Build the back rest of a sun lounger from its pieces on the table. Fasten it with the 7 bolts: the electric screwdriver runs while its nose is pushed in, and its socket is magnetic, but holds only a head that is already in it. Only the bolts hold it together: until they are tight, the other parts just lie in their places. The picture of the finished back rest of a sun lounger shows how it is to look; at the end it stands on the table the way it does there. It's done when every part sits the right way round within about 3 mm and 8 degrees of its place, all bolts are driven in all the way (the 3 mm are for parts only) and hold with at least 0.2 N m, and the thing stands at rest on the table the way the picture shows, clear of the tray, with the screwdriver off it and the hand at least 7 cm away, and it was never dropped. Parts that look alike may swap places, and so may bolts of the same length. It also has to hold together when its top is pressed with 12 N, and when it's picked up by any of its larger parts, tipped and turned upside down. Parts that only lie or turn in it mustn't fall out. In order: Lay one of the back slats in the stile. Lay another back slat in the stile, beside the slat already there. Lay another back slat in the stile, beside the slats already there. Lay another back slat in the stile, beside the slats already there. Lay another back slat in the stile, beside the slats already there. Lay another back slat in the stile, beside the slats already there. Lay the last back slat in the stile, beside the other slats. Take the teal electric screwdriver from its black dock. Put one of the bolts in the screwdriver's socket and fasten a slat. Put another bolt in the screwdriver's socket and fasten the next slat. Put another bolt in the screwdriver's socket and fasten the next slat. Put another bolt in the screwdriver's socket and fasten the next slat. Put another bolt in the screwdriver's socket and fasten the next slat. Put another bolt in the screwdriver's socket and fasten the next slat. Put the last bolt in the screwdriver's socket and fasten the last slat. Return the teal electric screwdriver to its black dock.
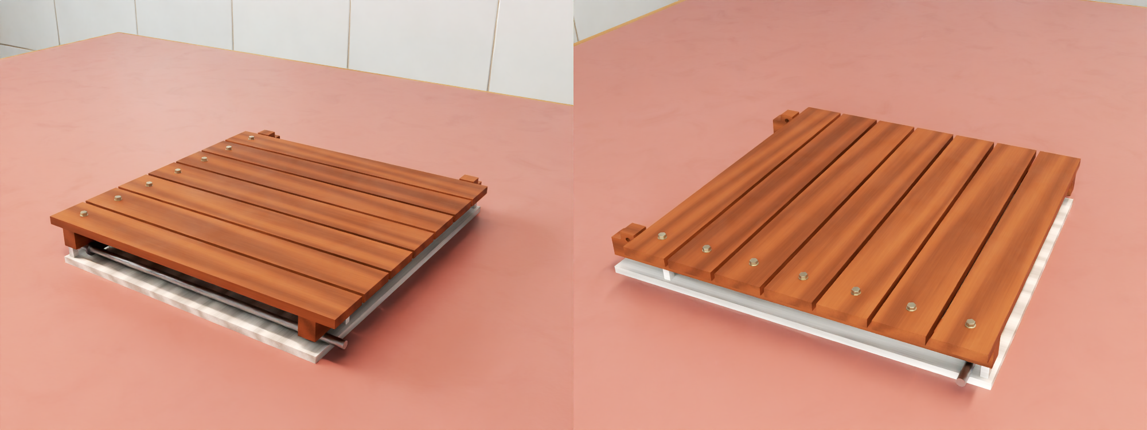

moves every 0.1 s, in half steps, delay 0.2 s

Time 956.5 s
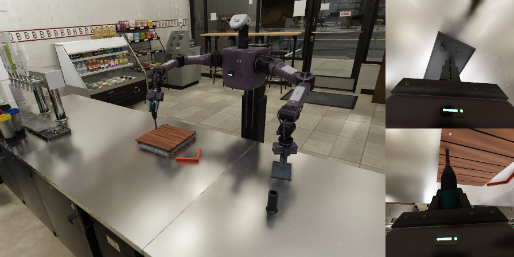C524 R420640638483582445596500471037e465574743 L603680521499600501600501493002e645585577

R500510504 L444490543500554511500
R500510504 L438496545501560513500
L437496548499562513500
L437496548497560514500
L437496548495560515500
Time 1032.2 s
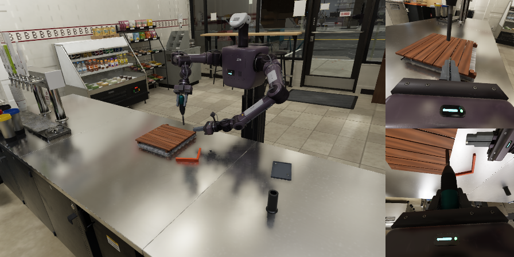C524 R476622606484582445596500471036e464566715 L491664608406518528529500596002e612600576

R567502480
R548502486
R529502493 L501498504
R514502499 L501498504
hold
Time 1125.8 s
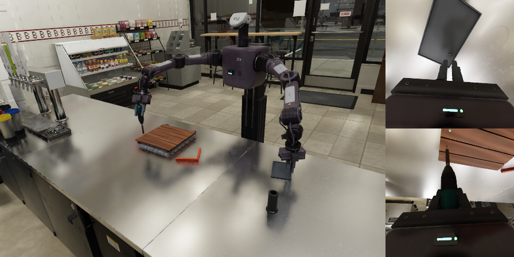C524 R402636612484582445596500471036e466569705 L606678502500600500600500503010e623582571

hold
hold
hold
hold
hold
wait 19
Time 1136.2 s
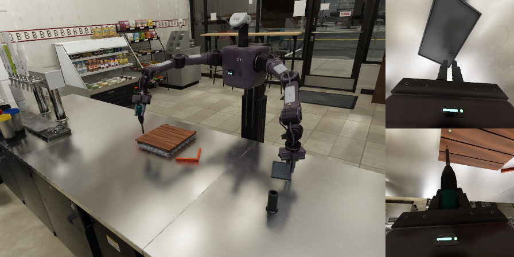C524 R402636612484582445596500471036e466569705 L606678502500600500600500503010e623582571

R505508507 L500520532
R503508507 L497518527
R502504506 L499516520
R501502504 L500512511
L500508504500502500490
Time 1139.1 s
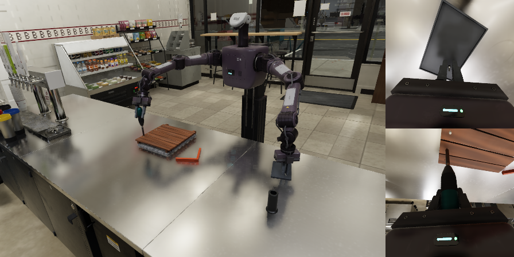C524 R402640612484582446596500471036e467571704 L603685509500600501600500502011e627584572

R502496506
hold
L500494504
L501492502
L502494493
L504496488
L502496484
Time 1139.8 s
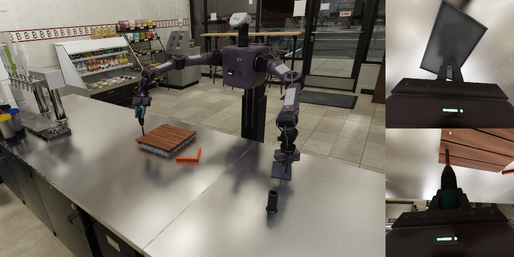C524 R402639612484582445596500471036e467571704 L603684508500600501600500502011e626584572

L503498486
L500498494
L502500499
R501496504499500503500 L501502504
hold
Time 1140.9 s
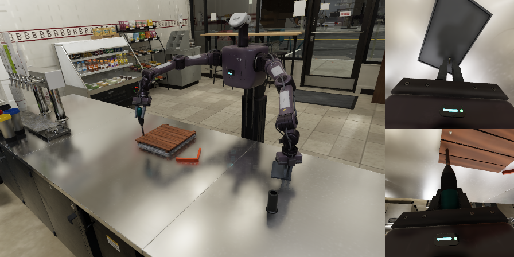C524 R402640612484582445596500471036e467571704 L603685503500600501600500502011e616587572

hold
hold
hold
hold
hold
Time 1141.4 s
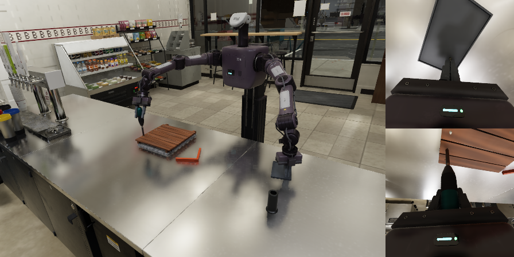C524 R402640612484582445596500471036e467571704 L603685503500600501600500502001e616587572

hold
hold
hold
hold
hold
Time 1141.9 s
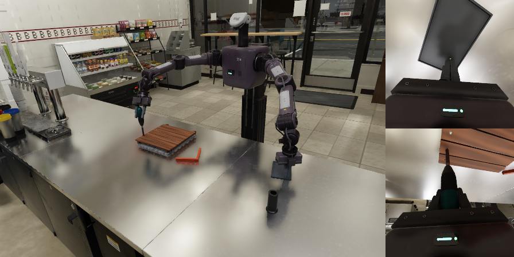C524 R402640612484582445596500471036e467571704 L603685504500600501600500502001e616587572

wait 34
L501498508
L501492508
R504500505 L499484509
R502502506 L497474510500504500500
R500504506 L493468516501510502500
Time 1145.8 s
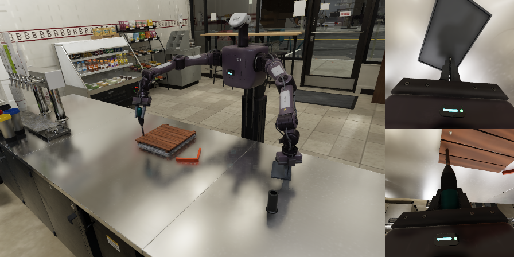C524 R402640612483582445596500471036e466571705 L603684504500600501600500502002e618586572

R500506504 L480470525501522504500
R501510504 L466474535500534506500
R501512504 L451482545500546511500
R501512504 L443490552500554511500
L437494554500560511500
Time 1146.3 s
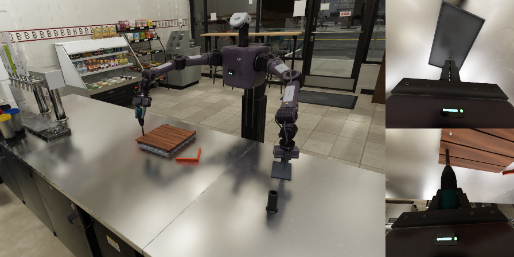C524 R402641612483582445596500471036e467572704 L598677509497600501598504481002e629580572

R500512504 L435494553499562513500e509488501
L436496555497562514500
L438494556495560515500
L437494554495560515500
L437494554492560514500
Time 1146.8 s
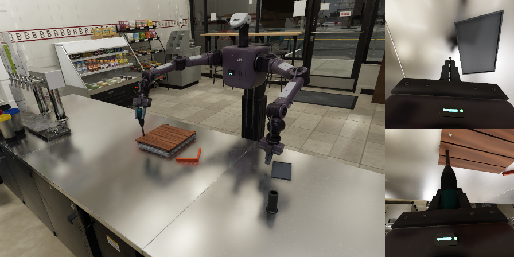C524 R402641612484582445596499471036e467572704 L581677524487599504570513430002e635577573

L437496554491560514500
R499510503 L439496552491560514500
L437494554491560514500e488494496
L436494555489560517500
R500510504 L437494554487558516500
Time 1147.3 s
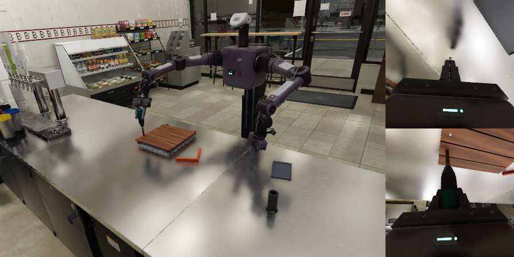C524 R402641612484582445596499471036e467573703 L561676540476597508512511401002e635576573

R500510504 L437494554485558517500
L437496554483558517500
R499510503 L437496554483556517500
L437496554481556518500
L437494554479558519500
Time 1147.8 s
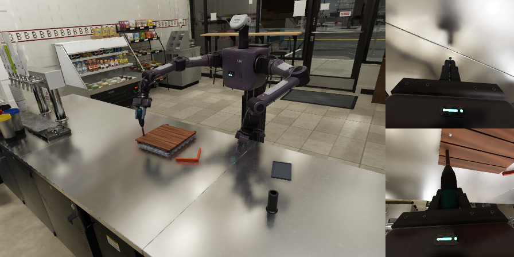C524 R402642612484582445596500471036e467574704 L546675553467594511461497408002e631577572

R499510503 L439494554479556519500e468496495
L437494554479556519500
R501512502 L437494554477554519500
L439496554476554520500
L439494552474554521500
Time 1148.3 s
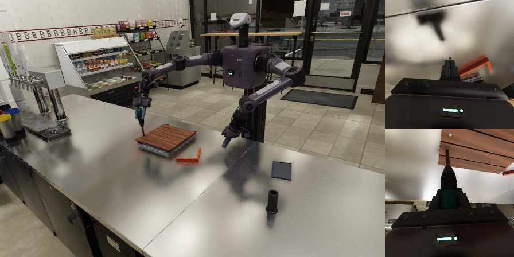C524 R402642612484582445596499471036e467572703 L529673568457589514422471444002e624577571

R500512504 L439496554473554519500
L439496554471552520500e454500498
L438494556470550522500
L437494554470550522500
L439494554469550520500
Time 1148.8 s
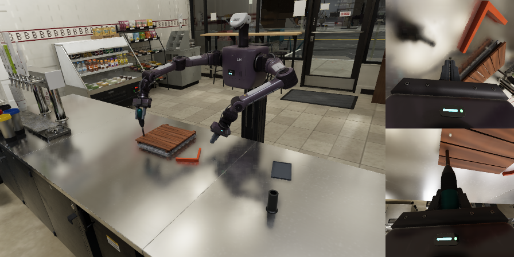C524 R402642612484582445596499471036e467572703 L512673583448584516415447499002e613577570

L439494554467550521500e442498505
L439494554467550521500
L439494554466548522500
L439496554466546524500
L441496553464546524500
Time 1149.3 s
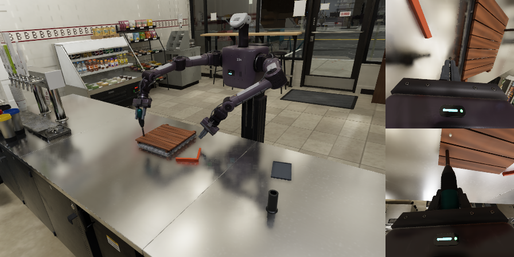C524 R402642612484582445596499471036e467573704 L494671598440577519440440553002e598577572

L440494551462544523500e437498520
L441494553462544523500
L439494554462544523500
L440494551460542524500
L442496550460540524500
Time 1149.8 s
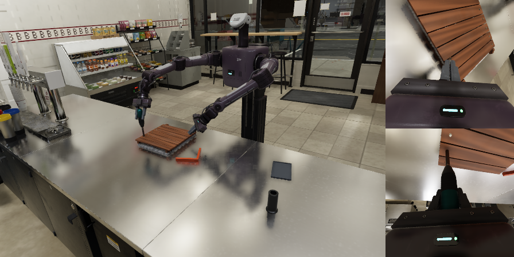C524 R402642612484582445596499471036e467573704 L477670613432570521485458589002e582578578

L445496547464536523500e452518531
L452500542467532519500
L465506533474524516500
L477510524481516512500e479524519
L490512513490508506500
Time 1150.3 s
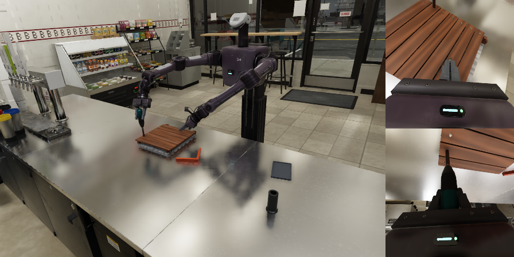C524 R402642612484582445596499471036e467572704 L462670626426563523524492597002e569580587

L499514503e500524504
L502510499
L502508499
hold
L502502499
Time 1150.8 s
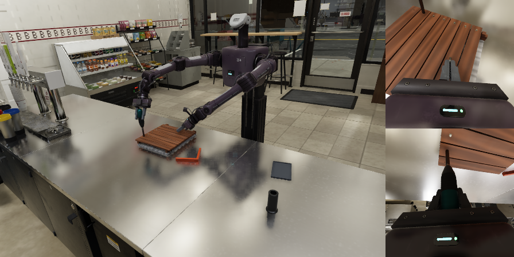C524 R402642612484582445596499471036e467573704 L460673628424561523529499596002e568585588

hold
hold
hold
hold
hold
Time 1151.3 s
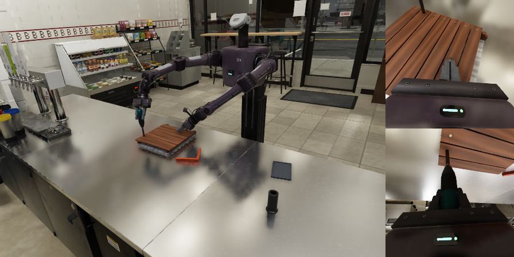C524 R402642612484582445596499471036e467573704 L460674628424561523529499596002e568585588

hold
hold
hold
hold
hold
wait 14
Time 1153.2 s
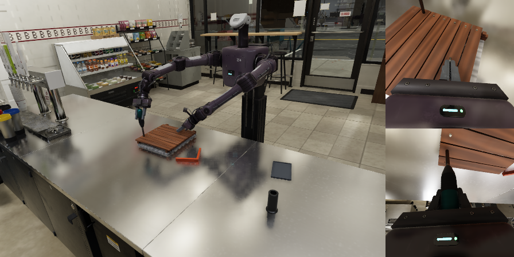C524 R402642612484582445596499471036e467573704 L460674628424561523529499596002e568585588

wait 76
R501508502
R501506502
R501500502
R501492504
R501484504
R501466504
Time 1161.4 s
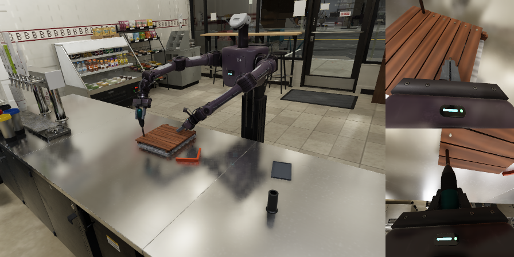C524 R402642612484582445596499471036e467573704 L460674628424561523529499596002e568585588

R501444504499500503500 L504502500
R514438503
R528442500
R543448496 L505496502
R559458492 L504490500
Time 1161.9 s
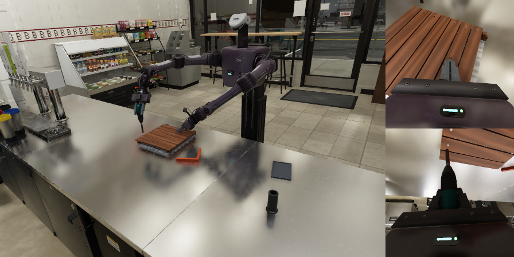C524 R403631613483581444596500471036e466567709 L459674628424561523529500596002e569585588

R578476491 L507478497501500502500
R593486490 L515470494502500506500
R599490490 L530470484502500512500
R601490489e499498509 L546474474505500519500
R603492488 L563480463508502527500e584534461
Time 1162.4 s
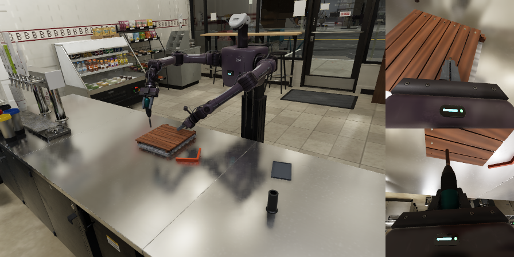C524 R422624610483581445596500471036e464566718 L462669627423559524529499596002e573582584

R603494488 L577484455509502533500
R603492488 L584488450510500537500e600552476
R601498491502500499500 L584494452511500539500e600562487
R598494488 L575492456509500535500
R600494487 L567494461509500529500
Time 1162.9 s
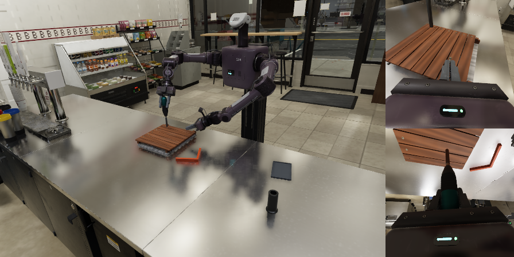C524 R449623606483582445596500471036e464564719 L480665615410534527529500596002e599593575

R599496490 L549496472506500521500
R596496493 L532498483503500514500
R593494492 L515498494501500508500
R591496491 L504500500
R574500493 L501500502
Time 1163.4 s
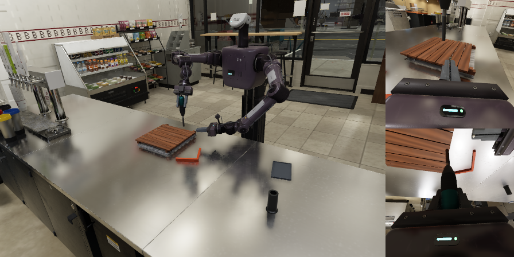C524 R476622602483582445596500471036e465564710 L494664607405513529529500596002e610599575

R557504497
R536504499
R518504502
R506500504
hold
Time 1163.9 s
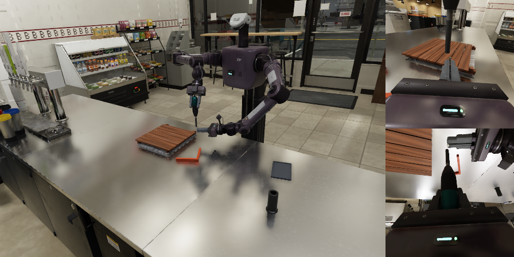C524 R492623600483582445596500471036e468564703 L494664607405512529529500596002e610599575

hold
R501496502
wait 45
R502498506
R502502510
R502504516
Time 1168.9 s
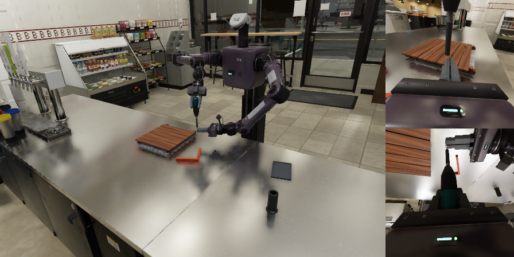C524 R493624600483582445596500471036e468564703 L494664607405512529529500596002e609599575

R503506514e498498505
R503506507
R502504506
R502504506 L503498501
R500500506
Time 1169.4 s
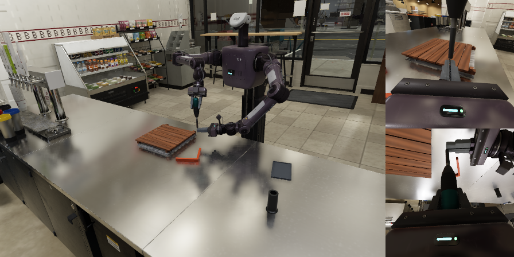C524 R493626602483582445596500471036e467564704 L494664607405512529529500596002e609599576

R498500505
R497500503
R496500500
R499500498
R504500499
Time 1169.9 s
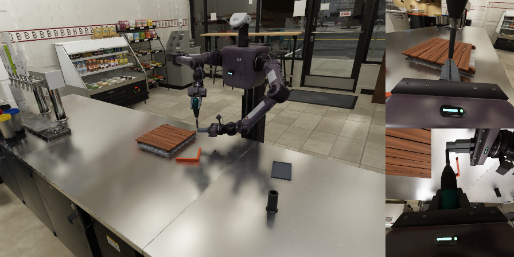C524 R493626602484582445596499471036e467565705 L494664607405513529529500596002e609599575

R505500502
R507500506
R504500509
R499500509
R498500505
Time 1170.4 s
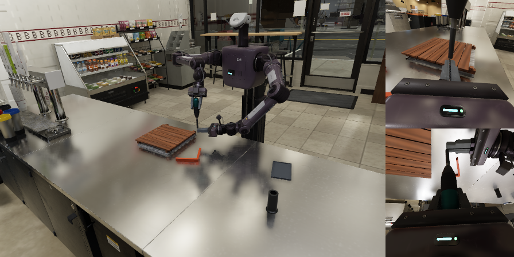C524 R493626602483581444596500471036e467565704 L494664607405512529529500596002e609599575

R498502501
hold
R501500502
hold
hold
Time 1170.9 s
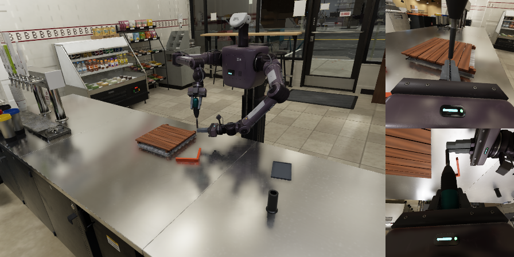C524 R493626602484582445596499471036e467565705 L494664607405513529529500596002e609599575

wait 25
R501504504
R501506504
R503508503
R503510501
R503510501
R503510503
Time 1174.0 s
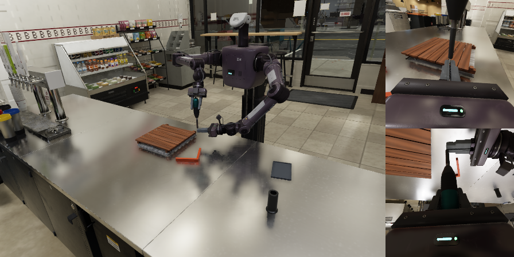C524 R493627602483582445596500471036e467565704 L494664607405513529529500596001e609598575

hold
hold
R501502504
R501500504
R503498501
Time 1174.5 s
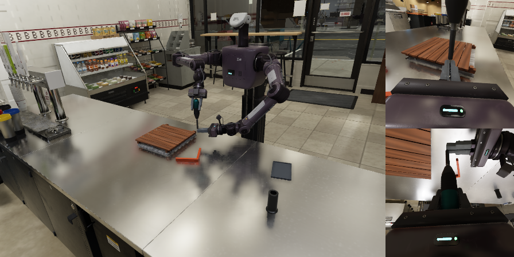C524 R493628602483582445596500471036e467566704 L494664607405513529529500596001e609598575

R503498501
L501496502
hold
hold
hold
hold
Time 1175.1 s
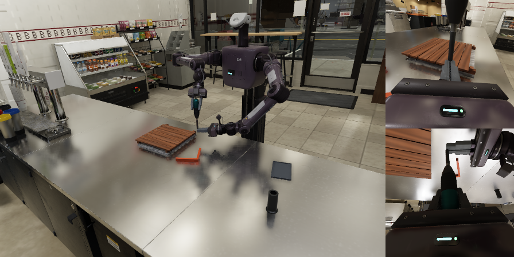C524 R493627602483582445596500471036e467566704 L494664607405512529529500596002e609598575

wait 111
L501496502501500502515
L501496502501500502508
hold
hold
hold
L501496502500500500500
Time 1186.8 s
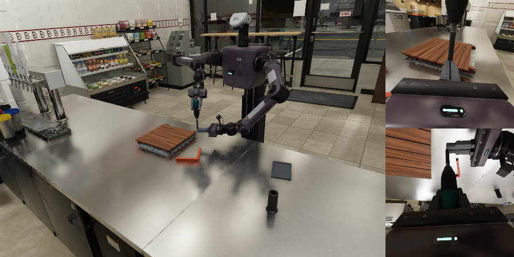C524 R493628602483582445596500471036e467566704 L494664607405512529529500596009e609599576

R503496503 L503496501
R503494503 L507496502
R503490503497500499500 L516496498500500500500
R511480500490500502500 L528496489499498496500
R521470498481500505500 L541500478496498489500e541480490
